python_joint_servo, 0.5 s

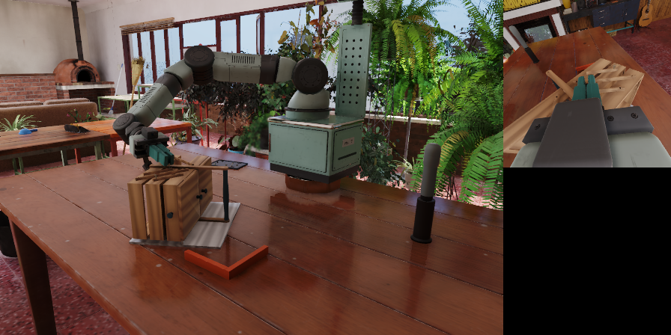R joints 51 80 45 71 25 74 -126, 539 -86 942, 9 97 -23, 100 -9 0, 6. Camera 1039 683 1165, -70 -66 -27, -68 73 -1
arm.servo_j([0.893, 1.404, 0.784, 1.239, 0.436, 1.288, -2.194])
arm.gripper.move(0.006)

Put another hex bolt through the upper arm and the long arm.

arm.servo_j([0.892, 1.413, 0.781, 1.233, 0.433, 1.288, -2.198])
arm.gripper.move(0.000)
